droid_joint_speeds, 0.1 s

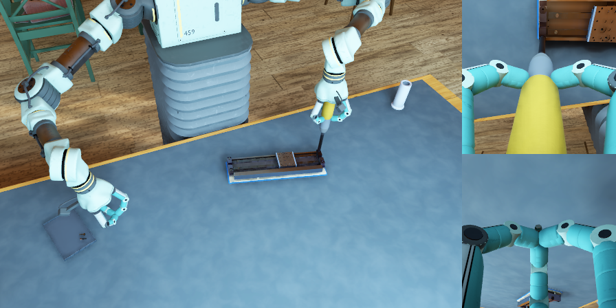R joints 51 59 -52 81 -123 96 7, 515 -403 53, 9 29 -95, -93 37 3, 0, tips 0 -7 133, 7 4 132, -7 4 133. L joints 102 49 -107 108 -117 98 -46, 480 264 173, 2 4 -100, 26 -96 -3, 25, tips 0 21 132, 17 -9 133, -18 -11 131. Torso joints 346. Base. Camera 1218 -331 986, -63 24 -73, 36 93 0

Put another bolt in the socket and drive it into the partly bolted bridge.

[-0.05, -0.05, -0.05, 0.19, 0.31, -0.29, -1.33, 1.00, 0.000, 0.000, 0.000, 0.000, 0.000, 0.000, 0.000, 0.000, 0.000, 0.03, -0.06, 0.22, -0.13, 0.29, -0.04, -0.19, 0.93, 0.000, 0.000, 0.000, 0.000, 0.000, 0.000, 0.000, -0.007, 0.009, 0.000, 0.000, 0.000, 0.00]
